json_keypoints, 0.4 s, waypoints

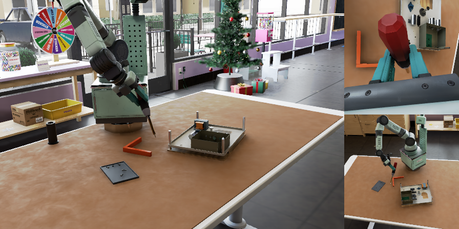R 326 112 224, -32 58 -75, 26 82 51, 31. Camera 1654 178 572, -95 4 -30, 5 100 -2
{"arm": {"points": [363.9, 42.7, 314.0, 319.0, 91.1, 210.6, 332.4, 132.6, 236.7]}}

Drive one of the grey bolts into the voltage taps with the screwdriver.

{"arm": {"points": [311.0, 184.6, 340.6, 243.6, 236.5, 255.4, 252.2, 253.6, 261.3]}}
